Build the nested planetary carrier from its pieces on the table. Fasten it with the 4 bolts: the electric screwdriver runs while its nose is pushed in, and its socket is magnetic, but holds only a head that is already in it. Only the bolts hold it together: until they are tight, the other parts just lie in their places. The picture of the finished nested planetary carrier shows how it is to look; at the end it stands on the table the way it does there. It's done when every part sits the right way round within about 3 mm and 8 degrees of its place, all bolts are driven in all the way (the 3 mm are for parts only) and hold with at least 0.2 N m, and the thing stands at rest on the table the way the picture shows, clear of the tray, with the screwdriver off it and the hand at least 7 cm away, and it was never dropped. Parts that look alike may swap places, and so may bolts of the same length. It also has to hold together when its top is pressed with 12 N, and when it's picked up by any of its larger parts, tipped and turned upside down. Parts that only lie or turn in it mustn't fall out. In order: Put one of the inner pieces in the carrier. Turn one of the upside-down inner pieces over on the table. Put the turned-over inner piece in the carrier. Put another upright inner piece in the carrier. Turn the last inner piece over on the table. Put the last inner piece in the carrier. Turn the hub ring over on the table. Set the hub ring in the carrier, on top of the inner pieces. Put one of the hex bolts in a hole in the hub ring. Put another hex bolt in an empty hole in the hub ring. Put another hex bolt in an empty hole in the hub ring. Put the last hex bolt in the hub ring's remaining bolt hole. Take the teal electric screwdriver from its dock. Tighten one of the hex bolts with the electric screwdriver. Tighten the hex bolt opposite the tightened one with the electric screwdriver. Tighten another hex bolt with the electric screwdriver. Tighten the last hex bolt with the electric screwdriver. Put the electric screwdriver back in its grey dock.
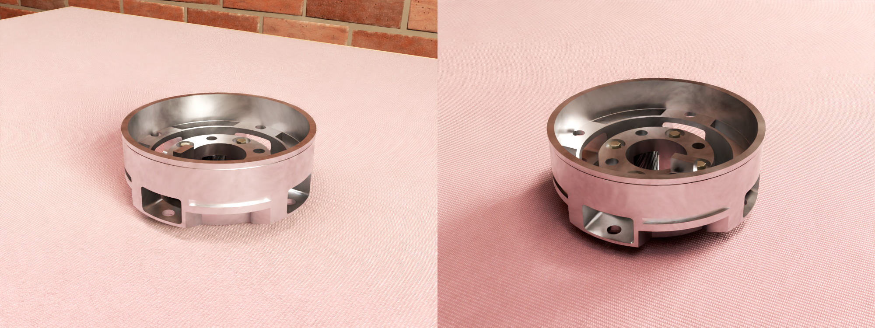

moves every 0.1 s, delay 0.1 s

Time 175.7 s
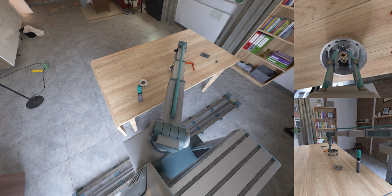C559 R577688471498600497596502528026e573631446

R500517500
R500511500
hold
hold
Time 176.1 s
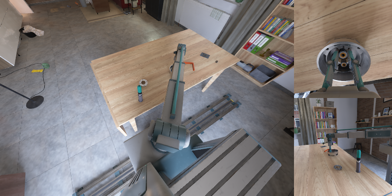C559 R577692471498600497596502528026e573635446

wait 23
R500501500500500499500
R500502501499500499500
R500503501
hold
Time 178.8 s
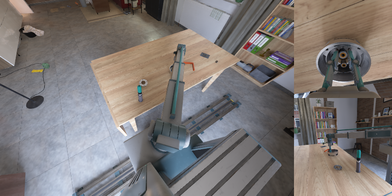C559 R577693471499600497596502528026e573635447

R500502500
R500502499
R500502499
R500502499
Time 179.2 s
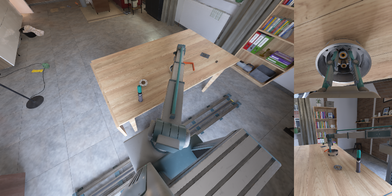C559 R577693471499600496596502528026e573636447

R500502500
R500502500
R500502500
R500502500
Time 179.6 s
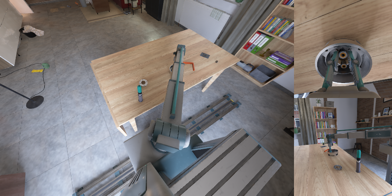C559 R577694471499600496596502528026e573636447

R500503500
R500503500
R500505499
R499506500501500500500
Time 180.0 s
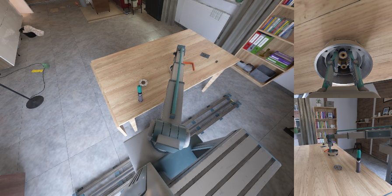C559 R577695471499600496596502528026e573637447

R499507500501500501500
R500507500501500501515
R500505500501500501507
hold
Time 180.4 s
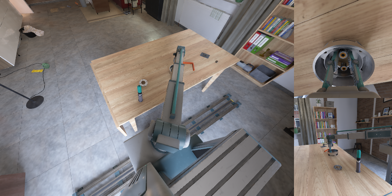C559 R577697471499600497596502528026e573639446

hold
hold
hold
hold
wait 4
